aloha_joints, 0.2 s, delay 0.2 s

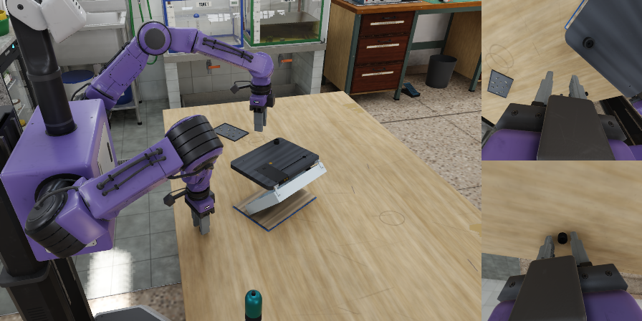R joints 118 -3 50 109 -55 -52 84, 350 37 20, 0 0 -100, 39 -92 0, 34. L joints 138 9 4 73 12 -77 -8, 601 284 211, 1 0 -100, -51 -86 0, 34. Torso joints 683. Base. Camera 292 -844 827, 17 82 -55, 98 -22 -1
[2.411, 0.148, 0.069, 1.276, 0.207, -1.338, -0.140, 0.36, 2.061, -0.051, 0.872, 1.900, -0.962, -0.916, 1.462, 0.36, 0.683, 0.000, 0.000, 0.000]

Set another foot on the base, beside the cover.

[2.556, 0.272, -0.133, 1.539, 0.142, -1.158, -0.116, 0.36, 2.054, -0.056, 0.867, 1.897, -0.975, -0.909, 1.467, 0.36, 0.683, 0.000, 0.000, 0.000]
